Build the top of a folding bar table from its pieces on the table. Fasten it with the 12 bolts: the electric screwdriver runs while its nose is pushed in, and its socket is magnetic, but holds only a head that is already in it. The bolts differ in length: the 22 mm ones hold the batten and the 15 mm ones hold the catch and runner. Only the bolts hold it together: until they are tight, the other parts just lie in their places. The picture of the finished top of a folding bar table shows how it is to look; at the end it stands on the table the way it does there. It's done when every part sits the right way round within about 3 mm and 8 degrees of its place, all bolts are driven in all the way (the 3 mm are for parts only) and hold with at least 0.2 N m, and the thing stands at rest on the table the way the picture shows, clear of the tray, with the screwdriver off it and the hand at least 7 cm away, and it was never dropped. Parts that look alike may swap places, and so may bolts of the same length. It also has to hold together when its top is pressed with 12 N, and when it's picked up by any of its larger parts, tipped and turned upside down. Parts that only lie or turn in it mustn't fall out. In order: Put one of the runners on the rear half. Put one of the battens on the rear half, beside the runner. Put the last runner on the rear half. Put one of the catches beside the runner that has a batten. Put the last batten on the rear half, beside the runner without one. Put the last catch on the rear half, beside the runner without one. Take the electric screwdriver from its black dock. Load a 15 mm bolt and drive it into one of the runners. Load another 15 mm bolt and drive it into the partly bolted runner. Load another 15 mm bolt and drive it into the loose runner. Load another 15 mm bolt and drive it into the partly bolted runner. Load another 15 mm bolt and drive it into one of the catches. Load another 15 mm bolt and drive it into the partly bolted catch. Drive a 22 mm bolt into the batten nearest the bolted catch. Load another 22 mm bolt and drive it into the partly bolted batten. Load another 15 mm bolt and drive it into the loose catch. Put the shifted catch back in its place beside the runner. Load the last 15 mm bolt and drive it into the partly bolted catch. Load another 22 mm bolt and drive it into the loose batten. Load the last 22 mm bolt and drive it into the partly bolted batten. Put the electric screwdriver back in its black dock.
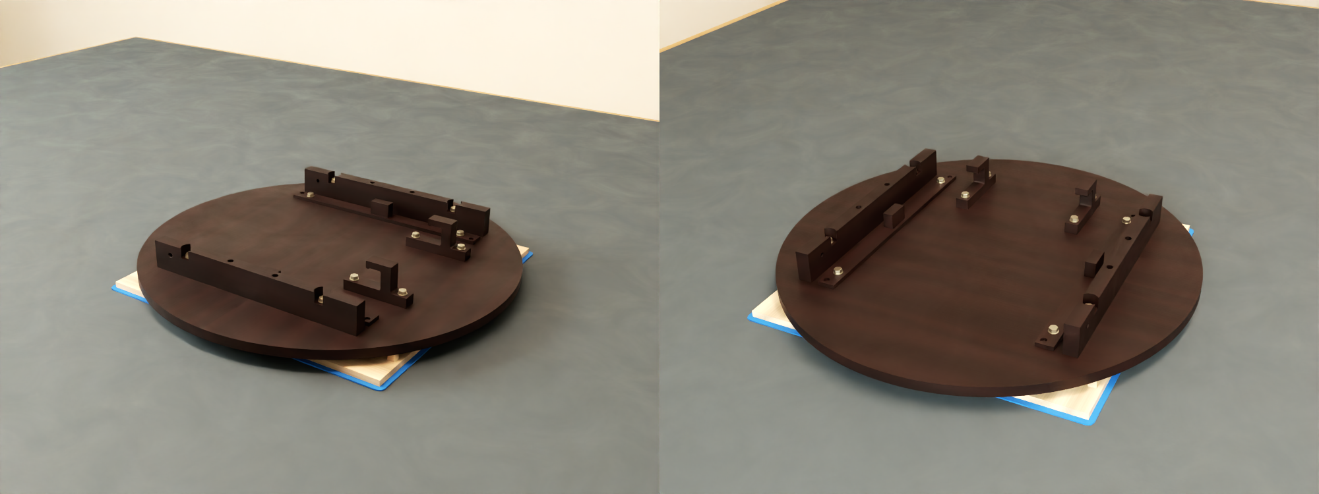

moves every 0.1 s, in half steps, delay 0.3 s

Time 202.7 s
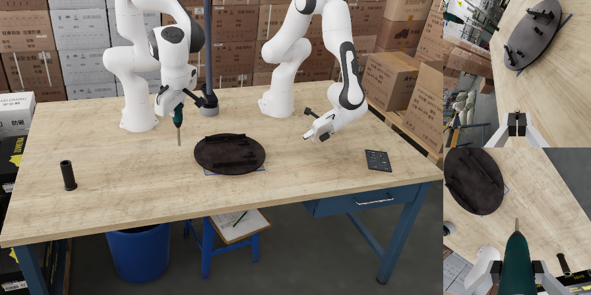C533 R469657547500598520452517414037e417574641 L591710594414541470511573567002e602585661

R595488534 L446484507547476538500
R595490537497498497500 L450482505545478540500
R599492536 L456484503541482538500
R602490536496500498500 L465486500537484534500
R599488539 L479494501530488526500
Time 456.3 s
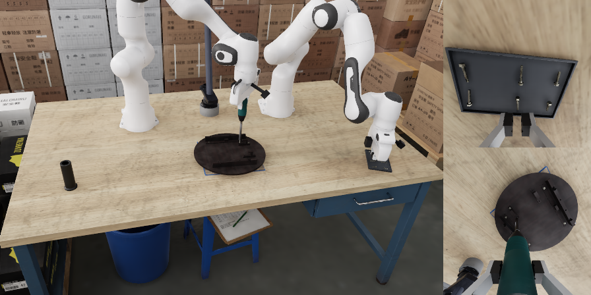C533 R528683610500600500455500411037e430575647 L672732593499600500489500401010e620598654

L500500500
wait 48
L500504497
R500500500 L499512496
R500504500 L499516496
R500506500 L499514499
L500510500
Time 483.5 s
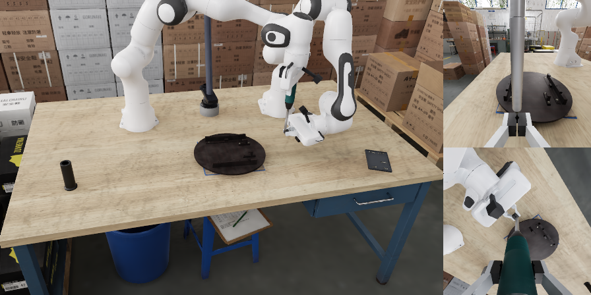C533 R572658594500600500454500411037e461593637 L572704594404510475475500597002e608591656

R503502503500538500500
R501502501500544500500
R500502500500548500500
R497500500500552500500
R499500501500552500500
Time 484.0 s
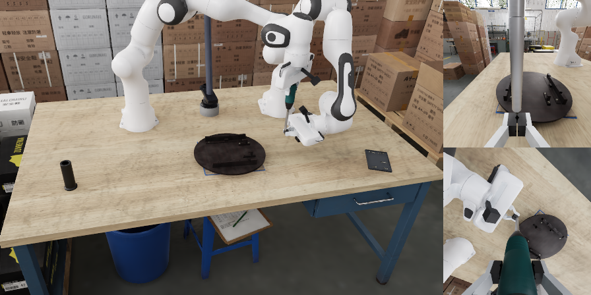C533 R572658594500600500433500426037e461593638 L572704594404510475475500597001e608591656

R499500501500550500500
R500500500500550500500
R500500500500550500500
R500500500500552500500
R500500500500552500500
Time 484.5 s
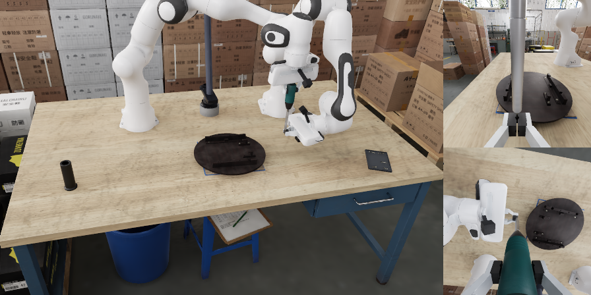C533 R572658594500600500406500465037e461593639 L572704594404510475475500597002e608591656

R500500500500550500500
R499502499500550500500
R500502500500548500500
R500502500500524500500
R499500499500494500500
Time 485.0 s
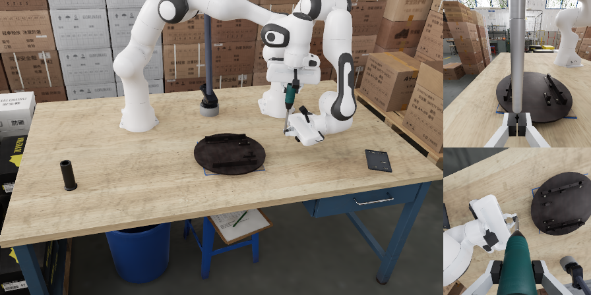C533 R572658594500600500401500512037e462593640 L572704594404510475475500597002e608591656

R499502499500486500500
hold
R500502500500504500500
R501500499500508500500
hold
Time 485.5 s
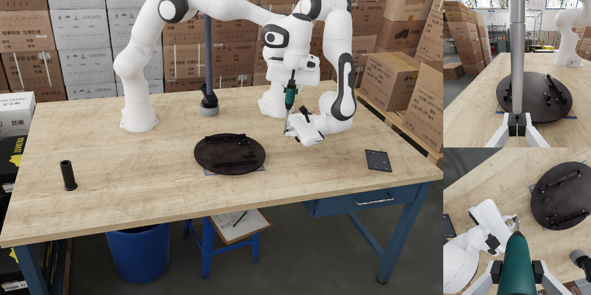C533 R572659594501600500403501522037e462593641 L572704594404510475475500597001e608591656

hold
hold
R500500500
hold
hold
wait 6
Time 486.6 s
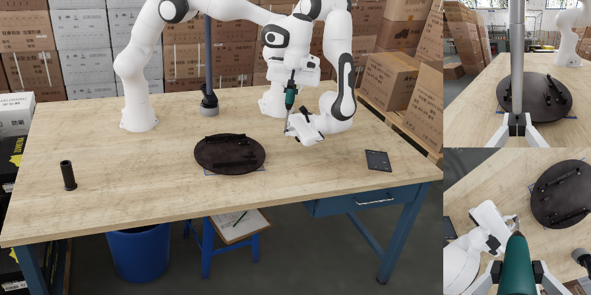C533 R572659594500600500403500526037e462594641 L572704594404510475475500597001e608591656

hold
hold
hold
hold
hold
hold
hold
hold
hold
hold
hold
R500500500
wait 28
L500500500500500500510
hold
hold
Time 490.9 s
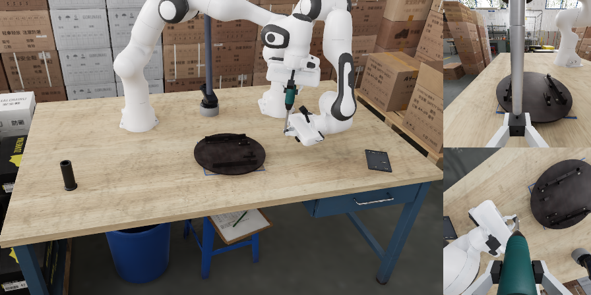C533 R572659594500600500403500526037e462594641 L572704594404509475475500597000e608591656

hold
hold
hold
L507500502
L522500506500500497500
R496500501500496500500 L546500509502500487500
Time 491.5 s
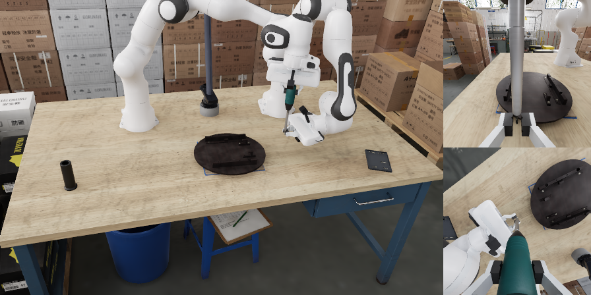C533 R572659594500600500403500526037e462594641 L572704594404509475475500597010e608591656

R488502508500488500500 L569502509504500475500
R471506519501474499500 L588506506505500465500
R451512532502460496500 L600514499507502458500
R432514542502450496500 L605518492507502455500
R422514548502442496500 L605520489506504453500
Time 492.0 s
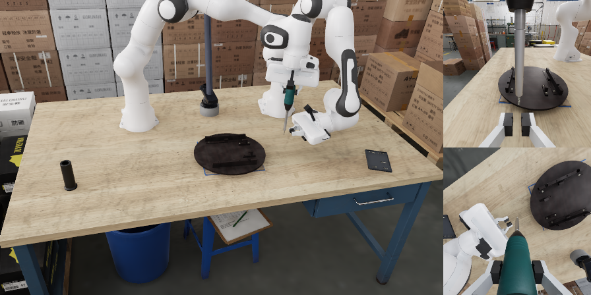C533 R571660594500600500403500524037e461593641 L578704595404515475475500597010e608588659

R415510550500438497500 L605522489506504453500
R413504551500436500500 L605522489506504453500
R418500552499436501500 L608522487506506453500
R422498551499438501500 L611518487504508455500
R423504550497438503500 L612518491504508455500
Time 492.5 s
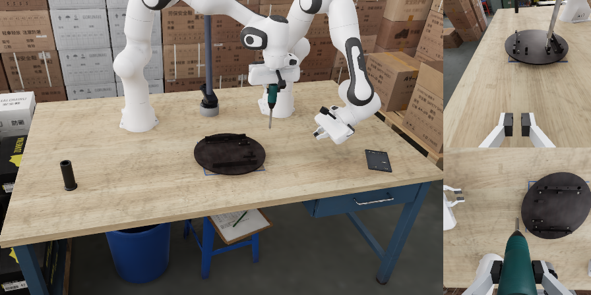C533 R554664605504600502403505475037e443580645 L608709594419554479478505597010e607585663

R426514550496440504500 L613518495504508455500
R438530545497444506500 L612520497503510456500
R457548530497452506500 L612520497504510458500
R477556516498466504500 L609522496504512458500
R493550507500484503500 L608518495504514461500
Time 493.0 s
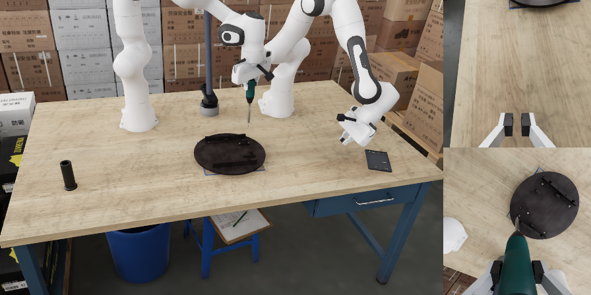C533 R533666618503600501433503426037e424574650 L637714592445582486487507599010e608587661

R500536503 L606520496504514463500
R501524501 L606526496504514463500
R500510500 L599538498505516465500
R501502499 L586548499505516468500
L562554499505512473500
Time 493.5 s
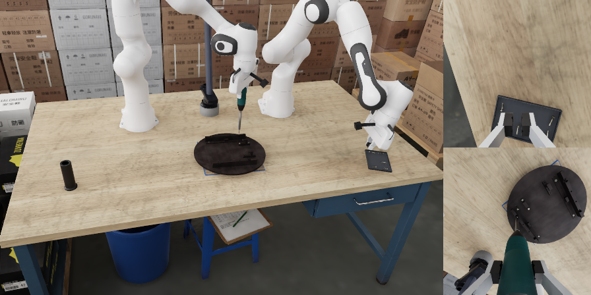C533 R527678623500600500454500411037e424574651 L665718591475597494501506600010e612592656

L534550501502508482500
L511538498502504490500
L501526499
L497514497
hold
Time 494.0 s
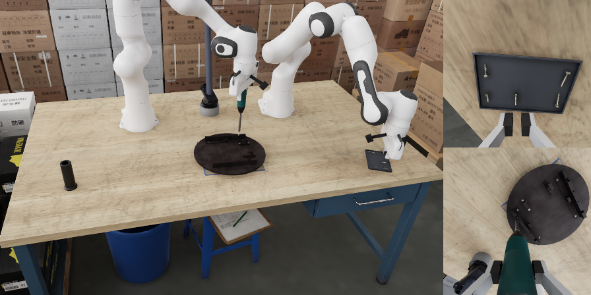C533 R527680623500600500454500411037e425574651 L685729591498600500513501599010e616603647

hold
hold
hold
hold
hold
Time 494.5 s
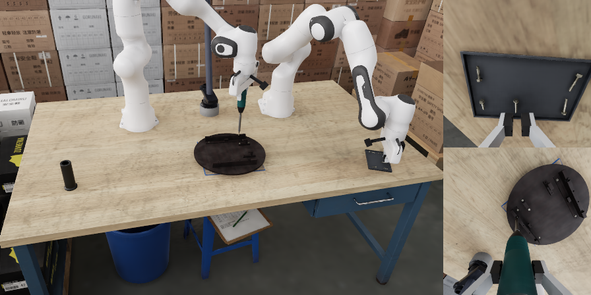C533 R527680623500600500454500411037e425574651 L685733591500600500514500599010e617605645

hold
hold
hold
hold
hold
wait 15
